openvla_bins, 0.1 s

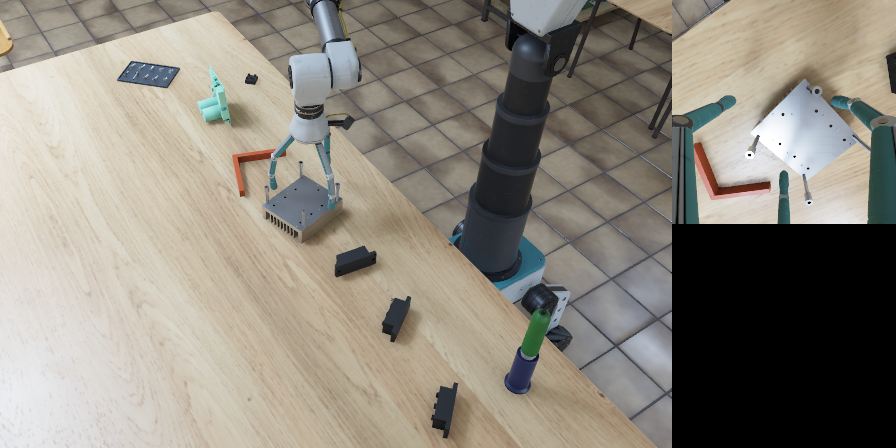R -57 -91 1587, -1 69 72, -44 65 -62, 150, tips 0 -82 200, 70 41 200, -70 41 200. Base. Camera 1141, 1 -69 -72

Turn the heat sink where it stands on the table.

127 131 131 128 128 128 220 128 128 128 128 128 128 128 128 128 128 128 128
